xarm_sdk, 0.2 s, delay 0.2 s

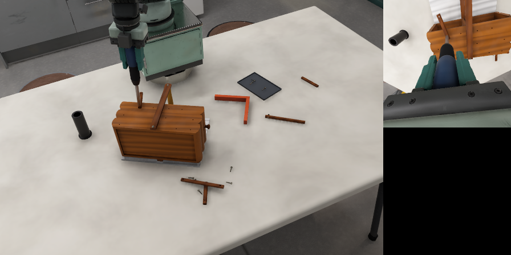R 342 -196 317, 1 -7 -100, 55 84 -6, 34. Camera 1240 -337 920, -67 22 -70, 39 92 -8
arm.set_servo_cartesian([342.3, -196.0, 316.6, -176.7, 2.7, 147.0])
arm.set_gripper_position(308)

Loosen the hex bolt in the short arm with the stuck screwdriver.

arm.set_servo_cartesian([340.5, -194.7, 307.6, -178.0, 3.0, 147.0])
arm.set_gripper_position(4)
